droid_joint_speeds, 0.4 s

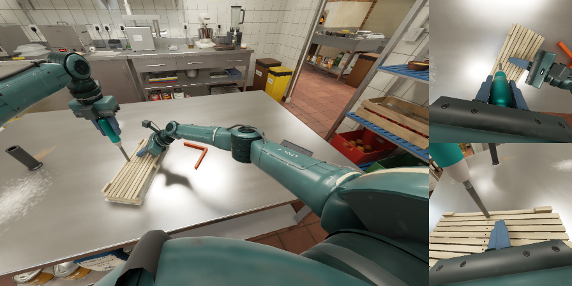R joints 70 1 -87 38 127 -38 113, 627 121 59, 22 80 -55, 96 -27 0, 0. L joints 94 20 -84 53 88 -97 17, 611 168 206, 2 0 -100, -27 -96 0, 35. Torso joints 337. Base. Head -21 42. Camera 107 -30 512, 70 -26 -67, -35 -93 0

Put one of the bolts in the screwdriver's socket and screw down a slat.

[0.00, 0.00, 0.00, -0.01, 0.00, 0.00, -0.01, 1.00, -0.01, -0.01, 0.00, -0.01, -0.01, 0.01, -0.01, 1.00, 0.000, 0.000, 0.000, 0.000, 0.00, 0.00]
